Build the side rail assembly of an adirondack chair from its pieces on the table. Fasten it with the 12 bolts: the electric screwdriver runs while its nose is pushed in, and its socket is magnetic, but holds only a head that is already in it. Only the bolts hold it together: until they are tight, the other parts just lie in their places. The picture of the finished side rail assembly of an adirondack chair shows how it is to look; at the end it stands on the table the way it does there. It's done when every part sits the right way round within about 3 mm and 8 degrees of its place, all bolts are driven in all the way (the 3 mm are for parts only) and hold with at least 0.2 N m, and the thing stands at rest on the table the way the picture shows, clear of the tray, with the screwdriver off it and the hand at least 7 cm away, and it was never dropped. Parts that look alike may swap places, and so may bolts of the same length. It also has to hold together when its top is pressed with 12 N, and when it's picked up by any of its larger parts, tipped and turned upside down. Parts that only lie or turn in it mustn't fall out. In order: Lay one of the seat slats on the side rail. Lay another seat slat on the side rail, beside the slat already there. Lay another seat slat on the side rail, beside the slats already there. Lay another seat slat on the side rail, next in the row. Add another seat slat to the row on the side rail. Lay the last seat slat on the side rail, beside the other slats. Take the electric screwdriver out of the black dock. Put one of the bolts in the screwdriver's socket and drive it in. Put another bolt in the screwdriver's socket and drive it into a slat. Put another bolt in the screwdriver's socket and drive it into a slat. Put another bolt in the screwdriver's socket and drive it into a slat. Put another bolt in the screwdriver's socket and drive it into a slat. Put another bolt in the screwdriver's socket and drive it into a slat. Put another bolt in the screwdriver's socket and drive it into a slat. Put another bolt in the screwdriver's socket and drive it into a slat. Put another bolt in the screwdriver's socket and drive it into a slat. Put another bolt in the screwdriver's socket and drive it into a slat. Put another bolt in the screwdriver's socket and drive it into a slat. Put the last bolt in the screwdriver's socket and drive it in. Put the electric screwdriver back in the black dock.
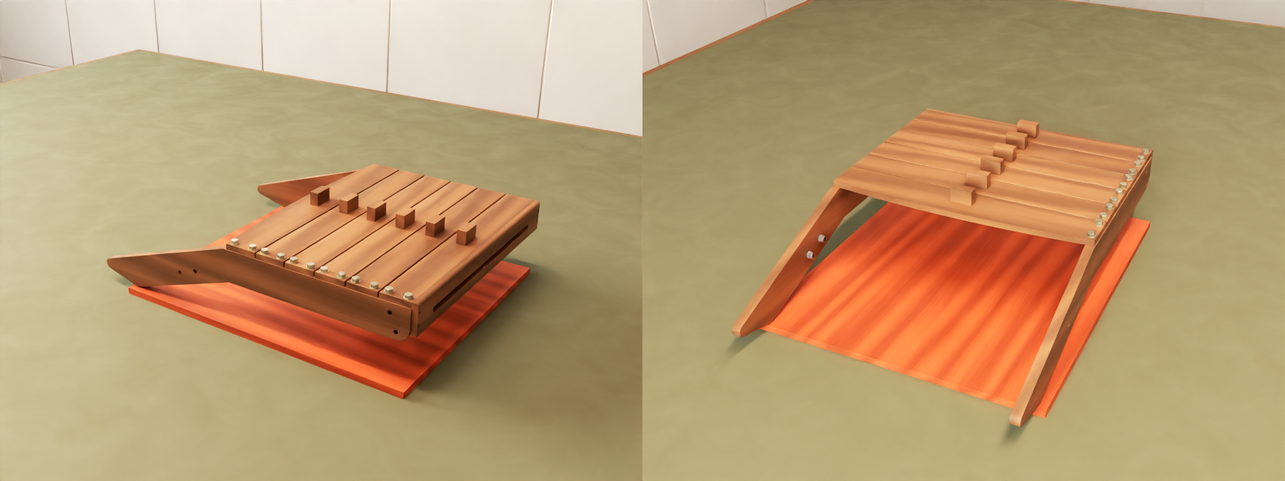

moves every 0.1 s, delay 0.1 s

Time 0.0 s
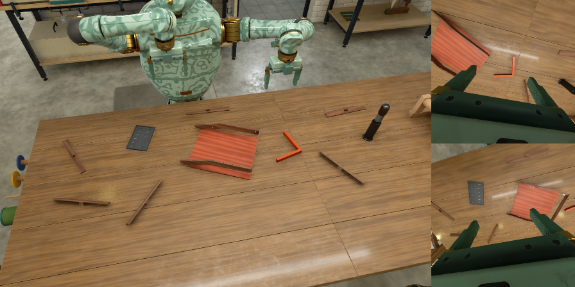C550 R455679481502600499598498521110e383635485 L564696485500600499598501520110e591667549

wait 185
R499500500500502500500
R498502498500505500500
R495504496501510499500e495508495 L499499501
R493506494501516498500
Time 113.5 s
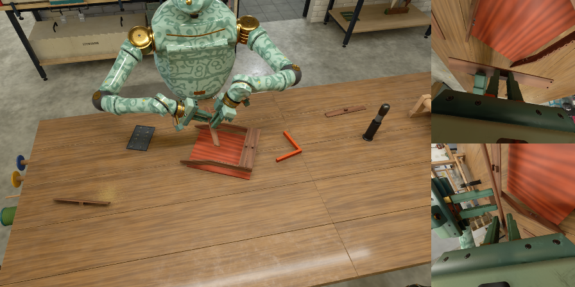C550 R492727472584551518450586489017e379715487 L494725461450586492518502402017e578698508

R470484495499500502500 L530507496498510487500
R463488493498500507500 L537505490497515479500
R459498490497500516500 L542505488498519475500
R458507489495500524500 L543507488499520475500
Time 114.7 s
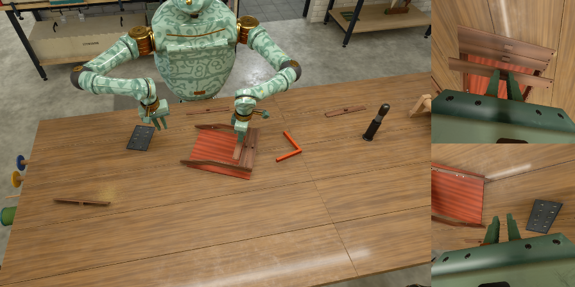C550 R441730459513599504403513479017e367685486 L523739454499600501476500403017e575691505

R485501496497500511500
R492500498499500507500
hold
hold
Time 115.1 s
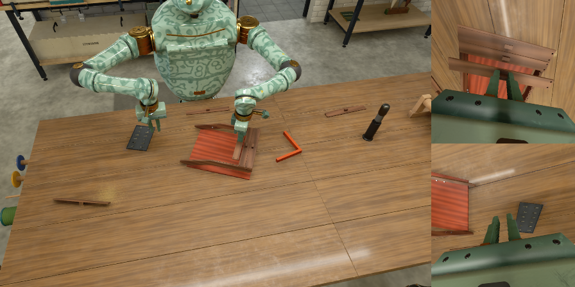C550 R435731457499600501402499479017e369681485 L523739454499600501476500403017e575691505

hold
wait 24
L499504501
L498512501
L498517501
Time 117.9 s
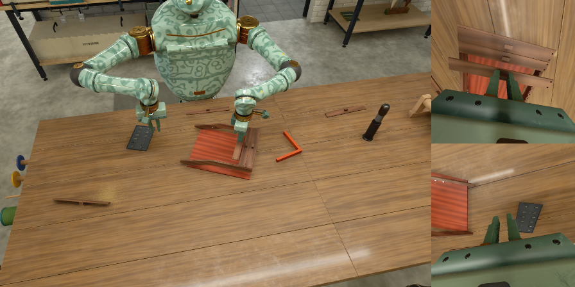C550 R435731457498600501402498479017e369680484 L522739454499600501476500403017e575691505

L499516501500501500500
L500511502
L500504501500500500500
hold
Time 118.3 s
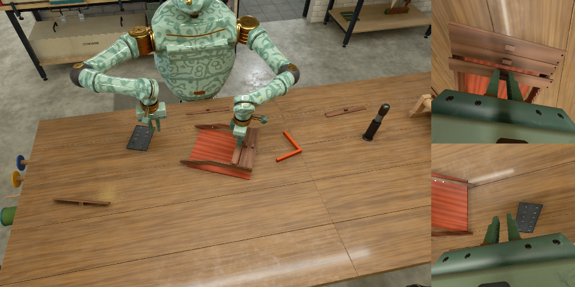C550 R435731457498600501402498479017e369680484 L522746454499600501475501403017e575696506

hold
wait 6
L500500501
L500501501
L501503500
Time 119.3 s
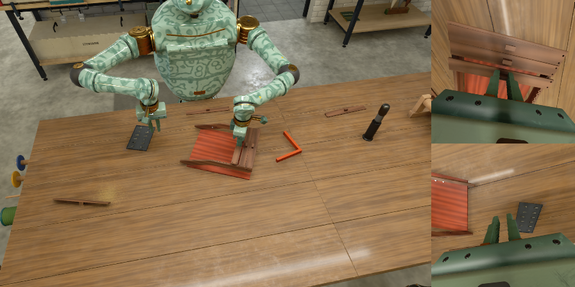C550 R435731457498600501402498479017e369680484 L522747454499600501476501403017e575696506

L502503500
L502503500
L501503500
L500503501
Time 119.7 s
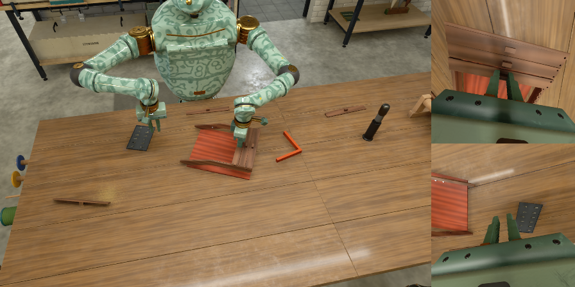C550 R435731457498600501402498479017e369680484 L523748454499600501475501403017e575697506

hold
L500499501
hold
L500499500
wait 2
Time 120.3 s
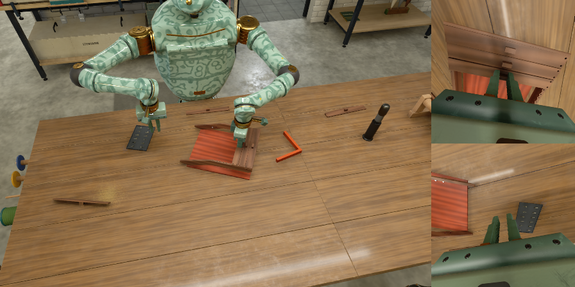C550 R435731457498600501402498479017e369680484 L523749454499600501476501403017e575697506

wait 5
L500500501500500500515
L500499501500500499511
hold
hold
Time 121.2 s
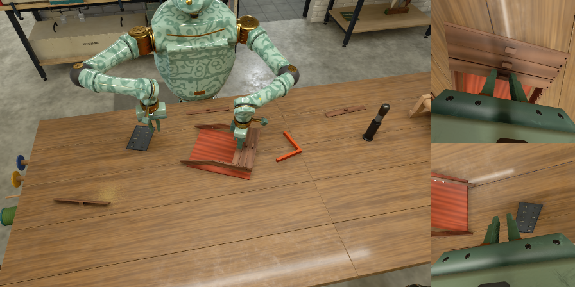C550 R435731457498600501402498479017e369680484 L523749454499600501476501403028e575697506

hold
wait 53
L500495500
L500486501
L502476504
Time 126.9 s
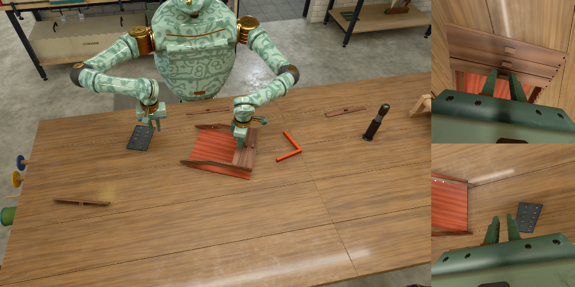C550 R435731457498600501402498479017e369680484 L523747454500600501476501403028e575696506

L508469509
L516472517
L524482526
L529489531
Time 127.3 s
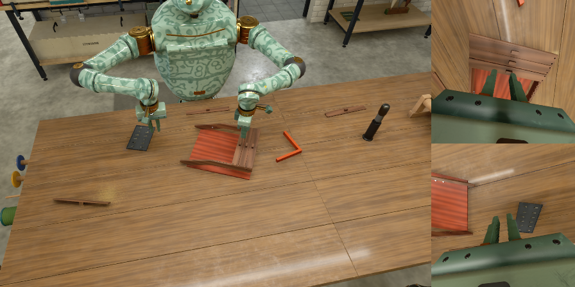C550 R435731457498600501402499479017e369680484 L526736458500600501476501403028e580689508

L530491534
L528492533500500501500
L526493530
L522495524
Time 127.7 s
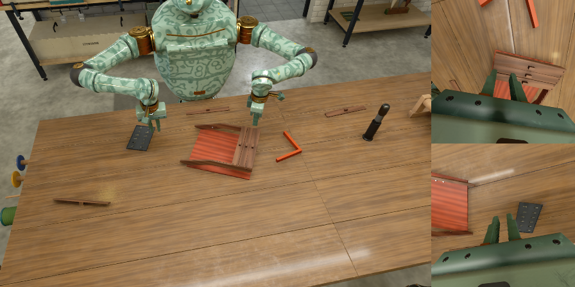C550 R435731457498600501402499479017e369680484 L540732473499600500476499403028e594686521

L515497517
L508499510
L503499504
hold
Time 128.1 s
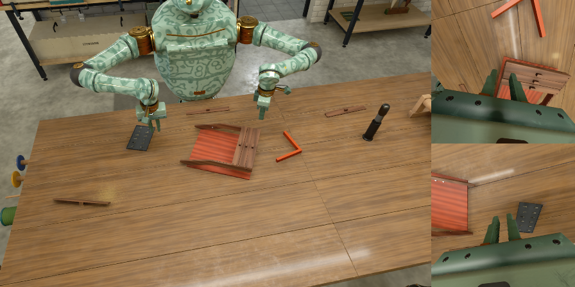C550 R435731457498600501402499479017e369680484 L546730480499600500476500403028e600685529

L500500501
hold
hold
B500496500
B500486500
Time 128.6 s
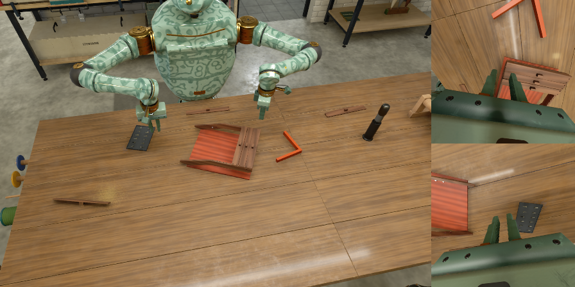C550 R435731457498600501402498479017e369680484 L546731480499600501476500403028e600685530

B500475500
B500465500
B500457500
B500450500
